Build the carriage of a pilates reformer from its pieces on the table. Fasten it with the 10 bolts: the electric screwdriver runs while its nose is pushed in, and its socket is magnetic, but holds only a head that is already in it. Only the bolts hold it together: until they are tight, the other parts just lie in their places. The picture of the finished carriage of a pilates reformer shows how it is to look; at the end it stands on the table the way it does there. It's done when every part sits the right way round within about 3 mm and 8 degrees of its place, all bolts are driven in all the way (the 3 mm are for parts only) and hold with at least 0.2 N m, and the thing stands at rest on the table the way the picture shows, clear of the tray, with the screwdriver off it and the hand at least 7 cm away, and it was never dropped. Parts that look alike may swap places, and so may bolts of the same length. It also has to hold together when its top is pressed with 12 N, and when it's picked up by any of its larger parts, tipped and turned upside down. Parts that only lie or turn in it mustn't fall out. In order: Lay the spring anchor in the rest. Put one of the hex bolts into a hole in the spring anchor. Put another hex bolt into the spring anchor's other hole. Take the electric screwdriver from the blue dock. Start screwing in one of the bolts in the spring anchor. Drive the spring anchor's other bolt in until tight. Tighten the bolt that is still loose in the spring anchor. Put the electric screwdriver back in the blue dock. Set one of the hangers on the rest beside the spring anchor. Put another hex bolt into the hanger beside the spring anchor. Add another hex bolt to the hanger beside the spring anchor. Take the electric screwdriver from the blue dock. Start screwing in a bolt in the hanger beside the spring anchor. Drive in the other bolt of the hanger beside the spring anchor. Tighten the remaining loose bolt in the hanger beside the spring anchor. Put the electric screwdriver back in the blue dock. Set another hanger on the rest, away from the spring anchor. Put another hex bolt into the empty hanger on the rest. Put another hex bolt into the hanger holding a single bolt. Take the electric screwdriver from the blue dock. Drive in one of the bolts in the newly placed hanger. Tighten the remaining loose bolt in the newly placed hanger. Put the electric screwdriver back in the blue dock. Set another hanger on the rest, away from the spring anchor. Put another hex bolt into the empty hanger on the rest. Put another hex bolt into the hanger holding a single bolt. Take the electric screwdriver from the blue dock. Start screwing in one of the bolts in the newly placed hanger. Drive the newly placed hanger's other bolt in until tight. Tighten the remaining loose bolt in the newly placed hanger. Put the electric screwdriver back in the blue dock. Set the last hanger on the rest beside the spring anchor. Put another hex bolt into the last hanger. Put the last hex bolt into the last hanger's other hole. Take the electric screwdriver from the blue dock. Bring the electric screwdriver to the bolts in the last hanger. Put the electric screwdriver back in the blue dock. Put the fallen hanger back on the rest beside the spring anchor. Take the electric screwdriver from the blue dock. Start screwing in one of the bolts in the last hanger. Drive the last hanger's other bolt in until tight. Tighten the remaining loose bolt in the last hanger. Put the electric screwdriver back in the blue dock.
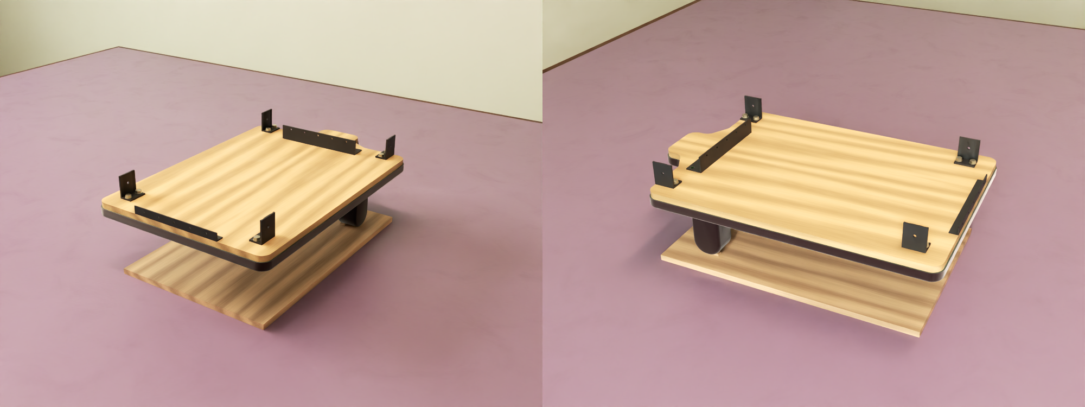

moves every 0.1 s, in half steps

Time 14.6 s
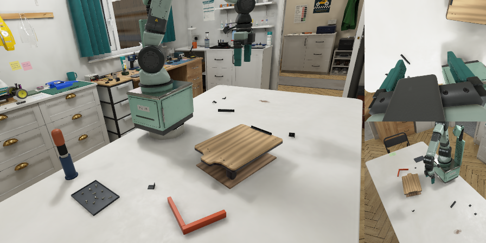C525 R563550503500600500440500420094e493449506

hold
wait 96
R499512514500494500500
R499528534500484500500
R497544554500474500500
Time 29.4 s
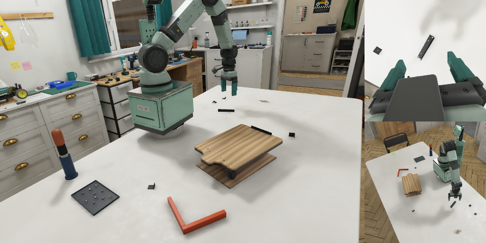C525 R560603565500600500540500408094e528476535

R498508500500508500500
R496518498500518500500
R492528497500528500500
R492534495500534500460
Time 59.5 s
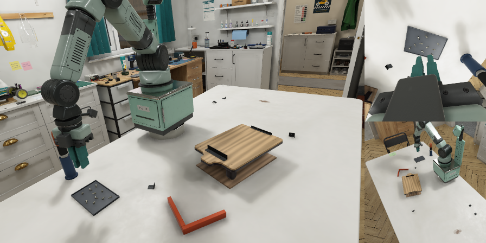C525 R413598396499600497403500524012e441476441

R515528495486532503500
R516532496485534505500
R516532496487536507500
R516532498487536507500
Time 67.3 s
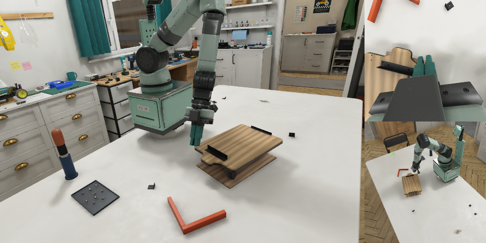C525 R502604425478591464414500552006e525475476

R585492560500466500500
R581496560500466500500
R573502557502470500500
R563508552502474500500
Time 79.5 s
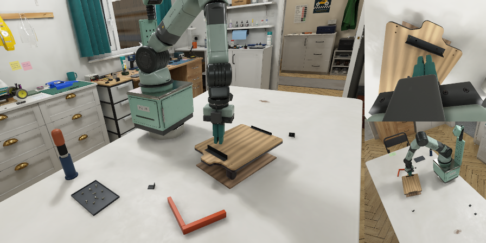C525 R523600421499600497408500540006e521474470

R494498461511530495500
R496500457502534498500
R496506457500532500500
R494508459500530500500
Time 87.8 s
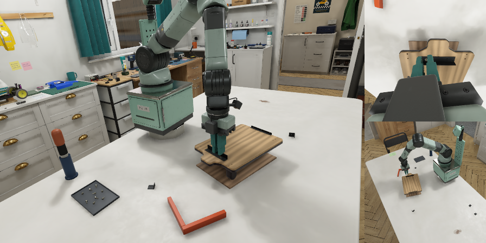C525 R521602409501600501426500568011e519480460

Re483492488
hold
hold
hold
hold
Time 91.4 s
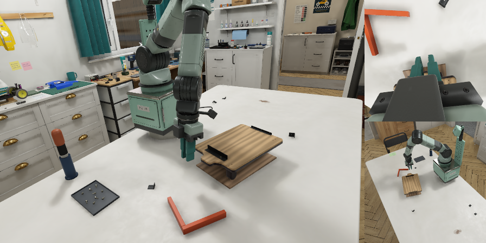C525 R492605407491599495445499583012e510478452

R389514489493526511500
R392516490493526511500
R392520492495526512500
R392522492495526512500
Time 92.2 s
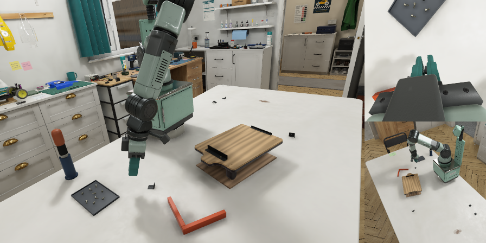C525 R445614404472596495481500598012e494488435

R399524488499526514500
R398524490499526514500
R400524490499524512500
R408526493499522510500
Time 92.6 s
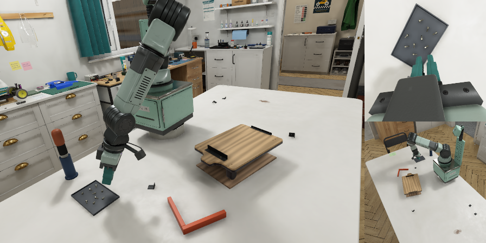C525 R423619402463593500499499600012e489500426

R420530496499520510500
R442528496499514508500
R464524499499508506500
R484514498
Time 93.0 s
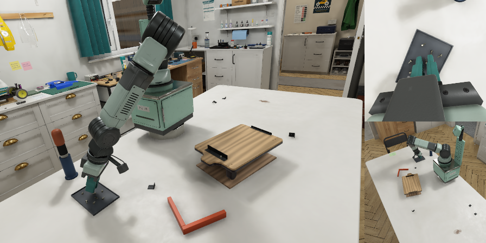C525 R410625401458591505510500599012e484510421

hold
R500500498500500500500
hold
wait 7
R500502502
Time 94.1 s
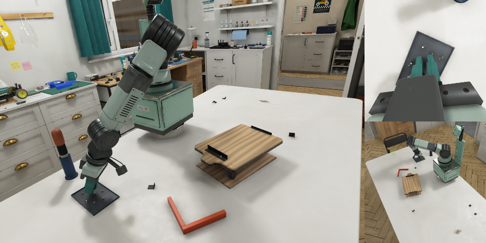C525 R410625401458591505511500599012e484511421

R500506502500498500500
R500510500
R502512500500498500500
R502512500
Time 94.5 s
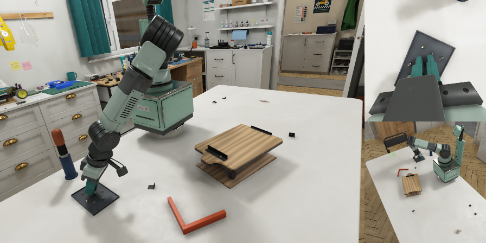C525 R410627401458591504510500600012e483512420

R502508502
R500506500
R500502500500500500488
hold
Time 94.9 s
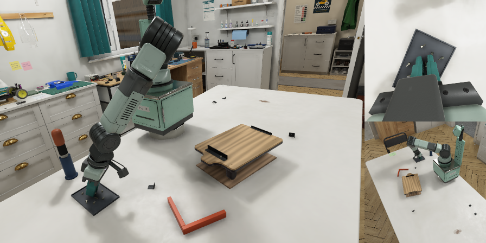C525 R410628401458591504509500600012e483513420

hold
hold
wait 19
R506496501500498500500
R526482500500490500500
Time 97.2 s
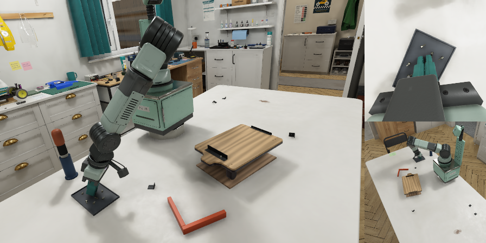C525 R410628401458591504509500600006e483512420

R550466501500480500500
R574460503500470500500
R588462506500464500500
R591464511500464500500
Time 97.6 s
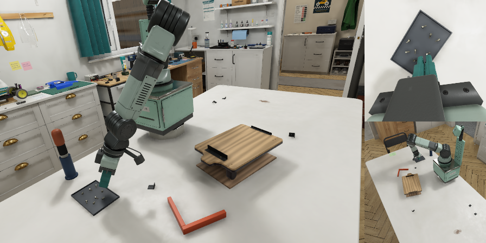C525 R425621402458591495489500599006e490500427

R591466513500464500500
R591468515502464500500
R595470519502462500500
R596472525500462500500
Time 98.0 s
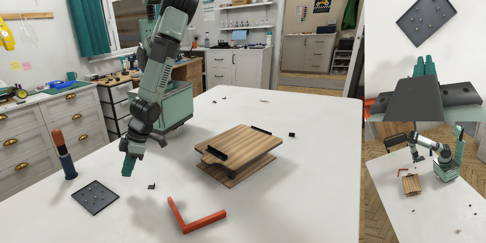C525 R444614405461591484462500593006e498488436

R596476529500464500500
R596476529500464500500
R596476529500464500500
R595474531500464498500
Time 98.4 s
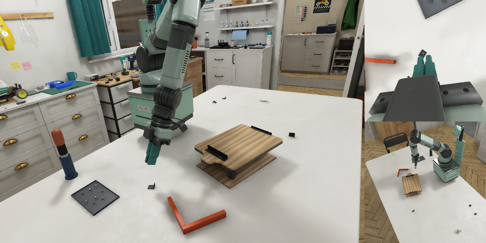C525 R465608411466590474439500579006e507480448

R595476535502462498500
R595480539500462500500
R590484543500464500500
R592486547500464500500
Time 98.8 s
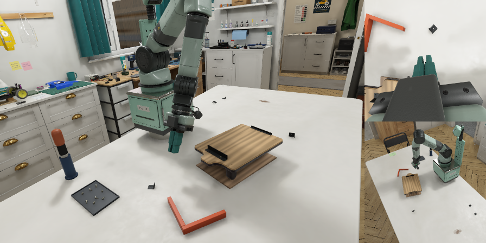C525 R482604417473591467422500562006e514474462

R596486551500462500500
R595490555500462500500
R591494553500464500500
R586500550500468500500
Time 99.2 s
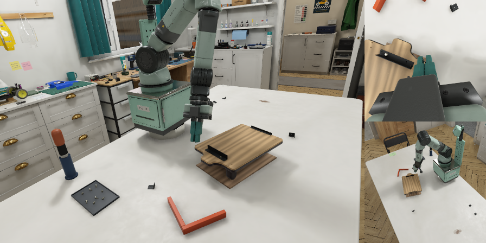C525 R502602428483591461408500539006e522471477

R570508543500474500500
R549518531502480498500
R526520519502488498500
hold
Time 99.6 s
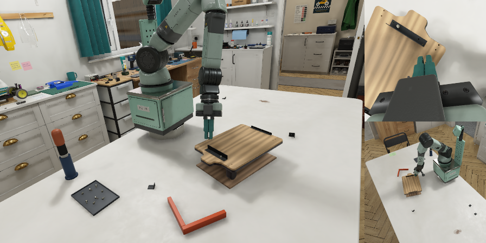C525 R516604436491591459402500522006e526473482

R502504502
hold
R500500500
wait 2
R500502500
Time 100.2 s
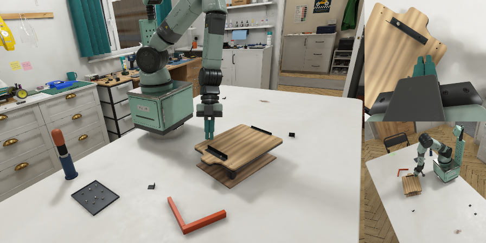C525 R516605436491591459402500521006e526473482

R500506500
R500510500
R500512498
R498512498
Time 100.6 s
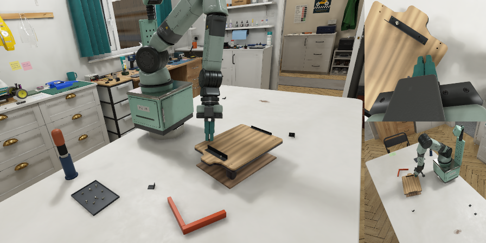C525 R516606436491591459402500521006e526474480

R498508500
R500504500
R500502500500500500514
R500500500500500500507
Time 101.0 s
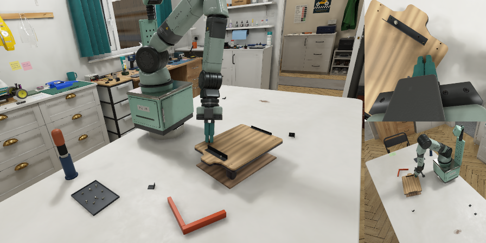C525 R516608436491591459402500521006e527475479

hold
hold
hold
hold
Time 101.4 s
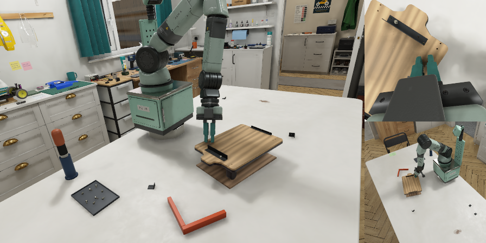C525 R516608436491591459402500521013e527475479

hold
hold
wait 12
R500498500496500502500
R500492500486500503500
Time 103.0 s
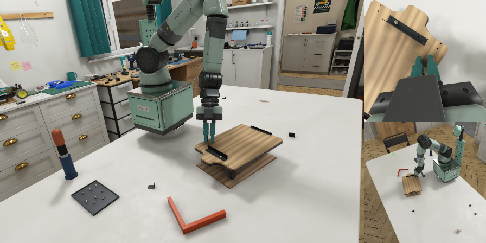C525 R516608436491590458402500521013e527475480

R502490502478500504500e538520560
R500490502469500507500
R500492502465500507500
R500494502463500507500
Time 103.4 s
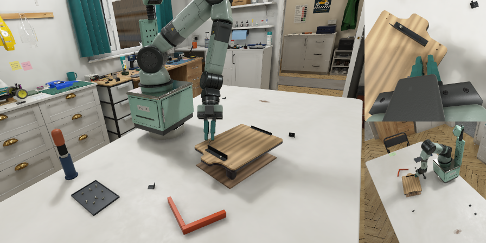C525 R516606436487580441402500521013e537482494

R500494502463500509500
R502494502461500508500
R502496502463500507500
R500496502463500507500
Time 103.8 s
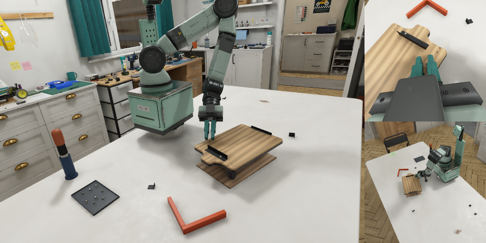C525 R516605437483560422402500521013e546496512

R500496502463498509500
R502498504463498509500
R501498506463498507500
R500498504467498505500
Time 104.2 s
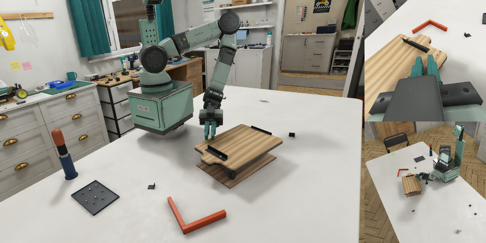C525 R516604437481540410402500520013e550513528

R500500504473498505500
R500502500486496503500
R500504498494494501500
hold
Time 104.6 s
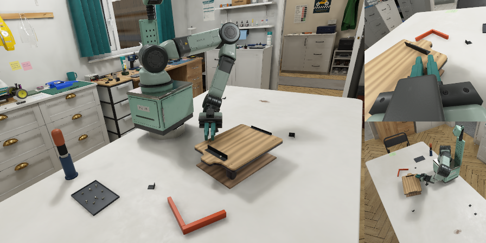C525 R516604438483524404402500517013e551523533

hold
hold
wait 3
R500504500498498500500
R500508500
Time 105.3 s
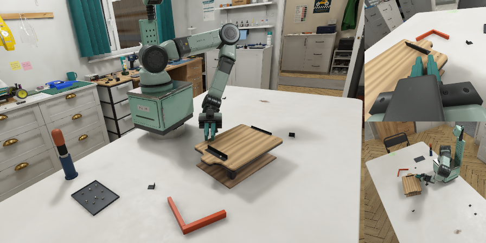C525 R516605438484524404401500517013e551524533

R500508500
R500506500
hold
R500502500500500502487
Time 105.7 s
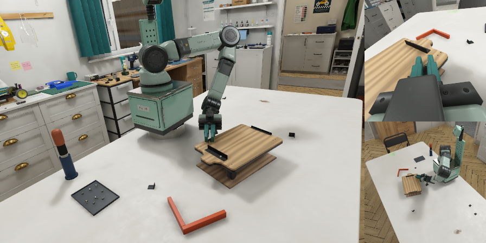C525 R516606438484523404401500516013e551525533

hold
R500500500500500500500
hold
hold
hold
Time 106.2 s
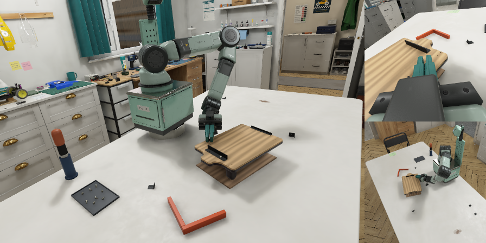C525 R516606438484523404401500516006e551525533

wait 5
Re507484471
hold
hold
hold
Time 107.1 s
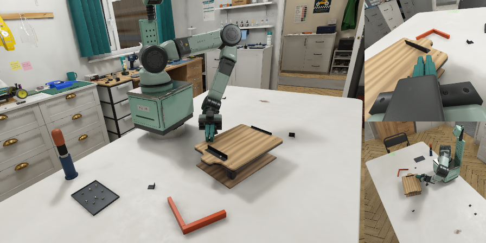C525 R516606438484523404401500516006e552524529

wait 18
R500498500
R500486496508502499500
R501472492516504498500
R499472490526508497500
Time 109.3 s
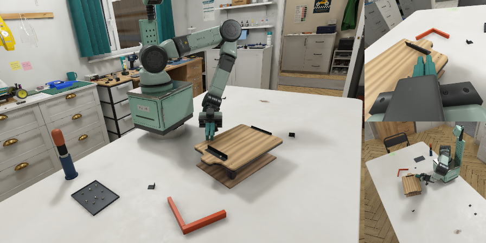C525 R516603437483529406402500517006e551517527

R499480488533508495500
R497486488535510493500
R495490487535510491500
R497494488535510491500
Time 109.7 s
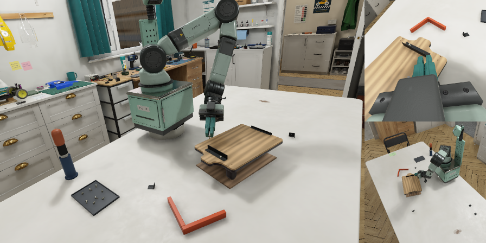C525 R516600434479552417403500524006e546496515

R497494488535510491500
R497496488535510489500
R497498488535508489500
R497498488535508489500
